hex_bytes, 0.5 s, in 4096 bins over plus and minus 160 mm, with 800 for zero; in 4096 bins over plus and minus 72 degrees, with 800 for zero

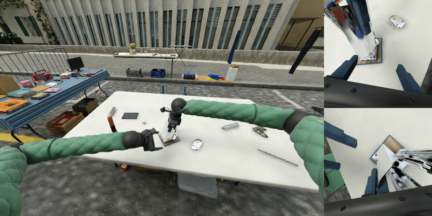R 52 527 516, -20 98 8, 22 -3 97, 2. L -21 554 452, 61 62 49, 24 44 -86, 90. Base. Camera 673, 0 56 83, 100 0 0

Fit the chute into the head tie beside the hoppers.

8118237DA800800800FFF8008008008008008002F0800800800
